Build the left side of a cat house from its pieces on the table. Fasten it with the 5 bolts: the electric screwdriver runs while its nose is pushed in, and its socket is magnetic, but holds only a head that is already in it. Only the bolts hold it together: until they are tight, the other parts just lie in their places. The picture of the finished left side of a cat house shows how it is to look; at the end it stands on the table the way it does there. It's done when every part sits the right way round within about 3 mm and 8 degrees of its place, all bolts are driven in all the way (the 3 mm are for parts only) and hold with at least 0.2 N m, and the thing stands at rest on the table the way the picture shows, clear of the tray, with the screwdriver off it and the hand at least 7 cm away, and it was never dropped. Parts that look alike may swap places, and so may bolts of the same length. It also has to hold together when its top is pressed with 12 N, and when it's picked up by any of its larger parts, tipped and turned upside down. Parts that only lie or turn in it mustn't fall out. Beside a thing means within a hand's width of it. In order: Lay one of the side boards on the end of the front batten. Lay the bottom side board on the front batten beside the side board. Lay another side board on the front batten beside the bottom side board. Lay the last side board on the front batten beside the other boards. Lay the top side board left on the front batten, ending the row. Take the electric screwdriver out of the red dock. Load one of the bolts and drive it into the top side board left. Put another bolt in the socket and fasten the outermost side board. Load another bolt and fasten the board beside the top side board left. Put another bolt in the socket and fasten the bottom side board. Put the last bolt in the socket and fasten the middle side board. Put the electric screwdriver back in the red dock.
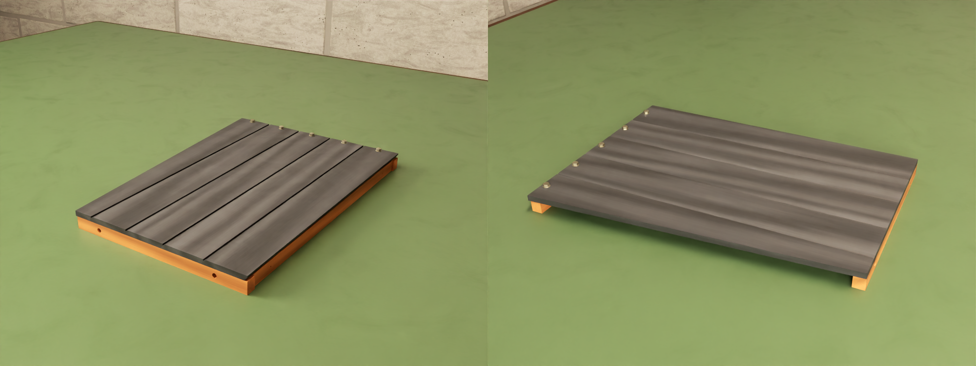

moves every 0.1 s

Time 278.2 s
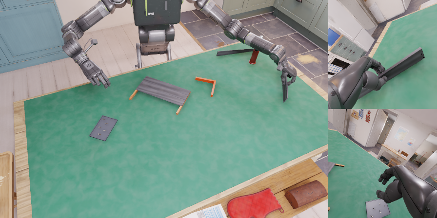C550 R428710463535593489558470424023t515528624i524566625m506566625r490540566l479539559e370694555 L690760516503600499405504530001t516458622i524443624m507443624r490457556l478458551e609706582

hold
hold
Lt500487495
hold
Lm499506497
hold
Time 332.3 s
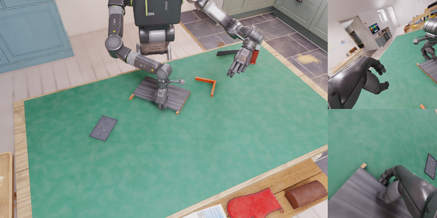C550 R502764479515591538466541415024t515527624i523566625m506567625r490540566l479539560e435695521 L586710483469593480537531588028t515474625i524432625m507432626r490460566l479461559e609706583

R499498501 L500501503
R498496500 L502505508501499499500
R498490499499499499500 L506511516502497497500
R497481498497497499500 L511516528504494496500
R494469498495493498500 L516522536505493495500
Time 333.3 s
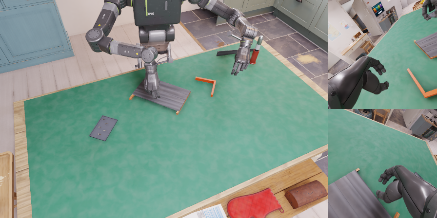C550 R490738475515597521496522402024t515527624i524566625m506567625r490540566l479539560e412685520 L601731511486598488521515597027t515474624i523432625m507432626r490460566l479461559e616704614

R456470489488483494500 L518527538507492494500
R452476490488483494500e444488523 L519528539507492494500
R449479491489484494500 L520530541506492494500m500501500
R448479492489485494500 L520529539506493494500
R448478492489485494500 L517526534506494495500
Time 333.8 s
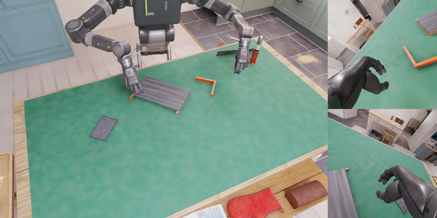C550 R466726470521598506525500403024t515527624i524566625m506567625r490540566l479539560e385680533 L612745530496600497509503600027t515474625i523432625m507433626r490460566l479461559e613705632

R448478490489484494500 L511519525504495496500t500499500
R448479489489484494500 L505511515503497497500
R447479489489484495500
R447481490489485495500 L500500501
R450481490489485495500 L499499500500500500500
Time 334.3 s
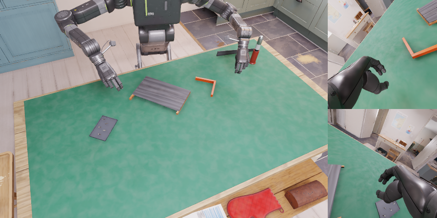C550 R441716465530595494549479415024t515527624i524566625m506567625r490540566l479539560e368676550 L614749536500600500505500600026t515473624i523432625m507433626r490460566l479461559e610706638

R457483492490487495500
R467486494492490496500e492497513
R479491497495494498500
hold
hold
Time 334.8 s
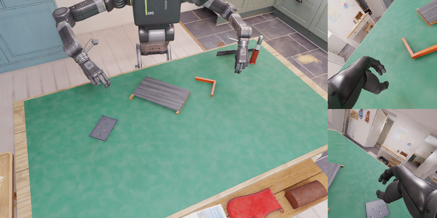C550 R429711463535593488557469424024t515527624i524566625m506567625r490540566l479539560e364675556 L614749536500600500505500600026t515473624i523432625m507433626r490460566l479461559e610706638

hold
hold
hold
B498501502
B490503511
R500499500 B476506526
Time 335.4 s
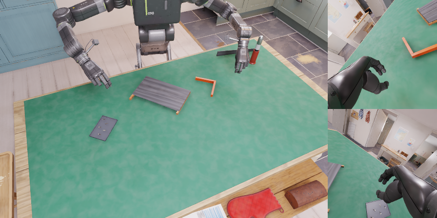C550 R431711463535593489558469425024t515527624i524566625m506567625r490540566l479539560e365675556 L615750538500600501504499600026t516473624i523432625m507433626r490460566l479461559e610706641

B461509542
B450511553
B447512557
B448512555
B455510548
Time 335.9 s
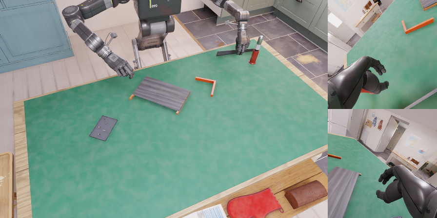C550 R459710481537593495571469437024t515527624i524566625m506567625r490540566l479539560e377675559 L627749588499600500486500599026t516473624i523432625m507433626r490460566l479461559e603706686

B468507534
B483504519
L500500495
hold
hold
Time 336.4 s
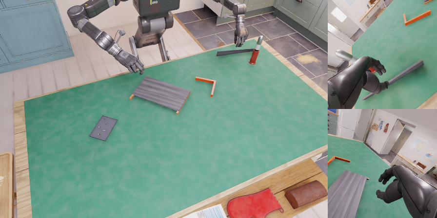C550 R468711486537593498575469441024t515527624i524566625m506567625r490540566l479539560e382675560 L629750604499600500480500598026t515473624i523432625m507433626r490460566l479461559e599706701

R499498502
hold
hold
hold
hold
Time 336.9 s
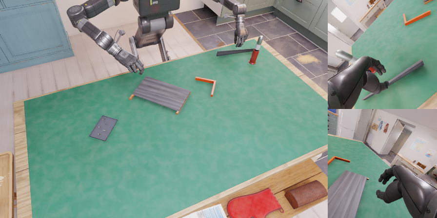C550 R468710487537593497575469441024t515527624i524566625m506567625r490540566l479539560e381675561 L629749604500600500480500598026t515473624i523432625m507433626r490460566l479461559e599706702

hold
hold
hold
hold
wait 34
L500502500
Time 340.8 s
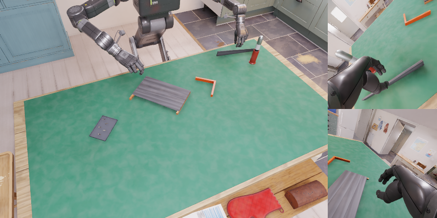C550 R468711487537593497575469441024t515527624i524566625m506567625r490540566l479539560e381675561 L629749604500600500480500598026t515473624i523432625m507433626r490460566l479461559e599706702

L499506500
L499511501500499500500
L499514502
L500515502
L500513501
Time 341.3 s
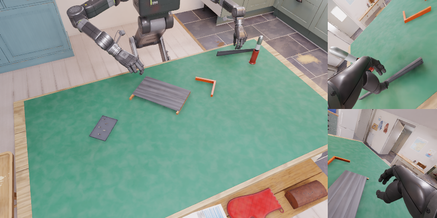C550 R468711487537593497575469441024t515527624i524566625m506567625r490540566l479539560e381675561 L629755605499600500479500598026t515473624i523432625m507433626r490460566l479461559e597708702

L500509500
L500506500
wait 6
L500500500
hold
hold
hold
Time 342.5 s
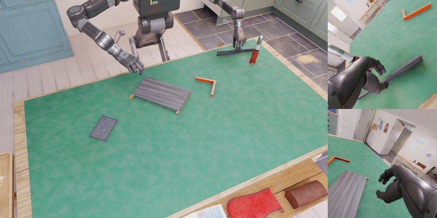C550 R468711487537593497575469441024t515527624i524566625m506567625r490540566l479539560e381675561 L629758605500600500479500598026t515473624i523432625m507433626r490460566l479461559e596709702

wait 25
L500500500
L500502500
L500505500
L500509499
L500511499
L500512499
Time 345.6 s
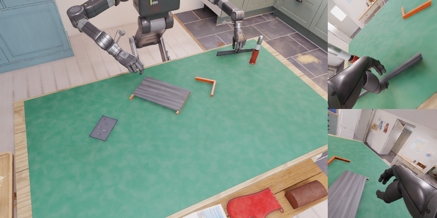C550 R468711487537593497575469441024t515527624i524566625m506567625r490540566l479539560e381675561 L629761605499600500479500598026t515473624i523432625m507433626r490460566l479461559e596710702

L500510499501500500500
L499508500
L500504500
hold
hold
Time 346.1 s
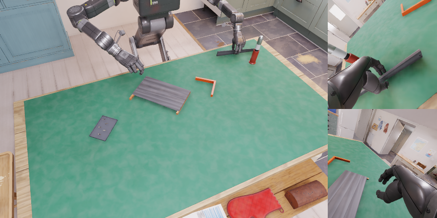C550 R468711487537593497575469441024t515527624i524566625m506567625r490540566l479539560e381675561 L629765605499600501479499598026t515473624i523432625m507433626r490460566l479461559e595711701

Lt500498500i500501500m500502500
Lt500495500i500504500m500505500
hold
Li500504500
Lt500496499i500501500m500503499
Lt500491497i500504499m499505498r500500498l500500498
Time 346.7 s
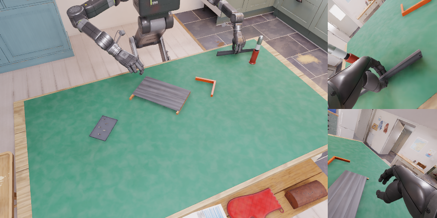C550 R468711487537593497575469441024t515527624i524566625m506567625r490540566l479539560e381675561 L628765605499600501479499598016t516468624i523437625m507438625r490460566l479461559e595711701

Lt501485495i499506498m499508497r500500497l501500497
Lt501485495i499507498m499508497r500500497
Lr500500497l501499497
Li499505499r500500497
Lt500491497i499506498m500505498r500500497l500500498
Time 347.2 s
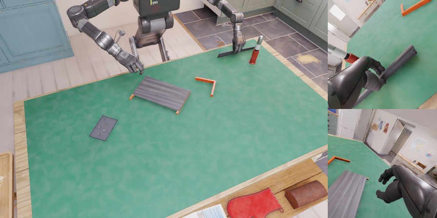C550 R468711487537593497575469441024t515527624i524566625m506567625r490540566l479539560e381675561 L628765605499600501479499598001t516458622i523441624m506443624r490460562l479460555e595711701

Lm500506498r500500497l500500498
Ll500500498
Lt500490496i500506498r500499497l500499498
L501498500m500506497
L501497500l500499499
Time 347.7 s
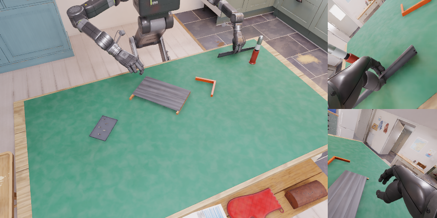C550 R468711487537593497575469441024t515527624i524566625m506567625r490540566l479539560e381675561 L629765605499600501479499598001t516459622i523442624m506444624r490459557l479460552e595711701

L501495500r499499499l500499499
L500493500t500489496
L499490500r500499499
Lr500499499
L500496500i499506498
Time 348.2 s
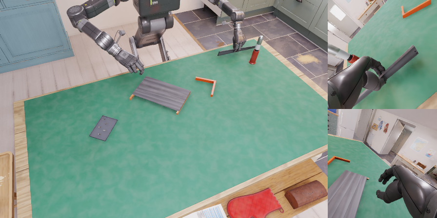C550 R468711487537593497575469441024t515527624i524566625m506567625r490540566l479539560e381675561 L628762605499600501479499598001t516459622i524442624m506444624r490458556l479459551e596710701

hold
Lm499507497
hold
hold
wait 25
Li499507498
